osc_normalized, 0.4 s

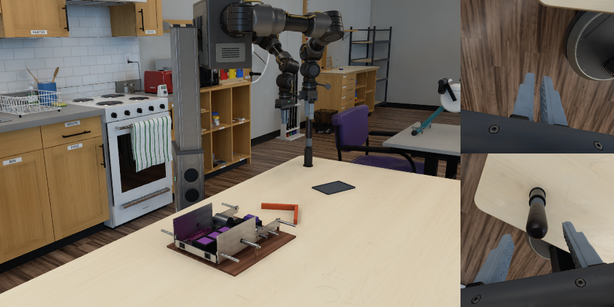R 457 4 245, 1 0 -100, -14 -99 0, 62. L 431 259 172, 0 0 -100, -84 -54 0, 9. Base. Camera -352 -1873 602, 22 94 -26, 97 -23 -2

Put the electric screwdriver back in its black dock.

[0.001, 0.001, 0.155, 0.000, 0.000, 0.000, -0.13, 0.000, 0.002, 0.004, 0.000, 0.000, 0.000, 0.82, 0.000, 0.000, 0.000]
